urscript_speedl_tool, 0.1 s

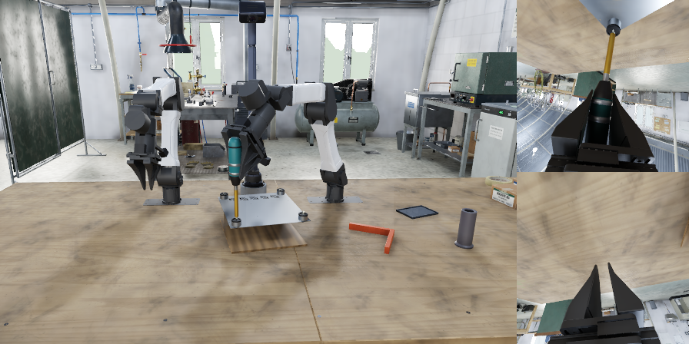R -327 363 1133, -2 93 -37, 100 0 -5, 18. L -54 283 985, -48 63 -61, 78 0 -62, 33. Camera 502, 0 27 96, 100 0 0

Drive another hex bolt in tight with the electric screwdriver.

speedl(in_tool([0.000, 0.000, 0.000, 0.00, 0.00, 0.00]), a=5) # right
rq_move(194) # right
speedl(in_tool([0.000, 0.000, 0.000, 0.00, 0.00, 0.00]), a=5) # left
rq_move(177) # left
